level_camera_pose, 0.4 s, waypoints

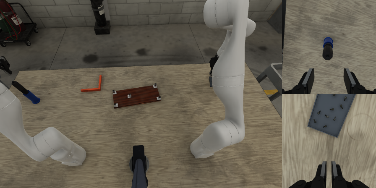R 463 679 610, 0 100 0, 19 0 -98, 8. L -698 527 471, 0 100 0, 96 0 27, 51. Camera 813, 0 84 55, 100 0 0
R616670403500600500519500402008 L326632368500600500596500527051

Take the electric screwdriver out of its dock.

R640668406500600500519500402009
